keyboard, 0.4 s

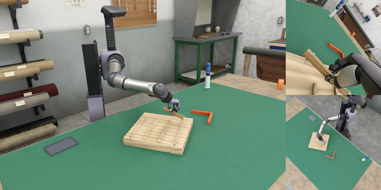R 147 565 1149, 6 100 5, 80 -8 59, 1, tips 12 33 104, 19 46 105, 5 47 105, -8 36 49. Base. Camera 654, -2 37 93, 100 4 0

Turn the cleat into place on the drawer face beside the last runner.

> d16 f2 s20 e13 x1
